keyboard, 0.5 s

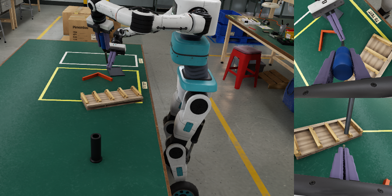R -179 607 1533, -15 56 -82, -98 0 18, 2. L -195 449 1441, 7 89 45, 90 13 -41, 35. Base. Camera 724, 3 46 89, 100 -7 0

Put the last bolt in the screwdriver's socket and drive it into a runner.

R> x2 L> d2 f19 w10 x35
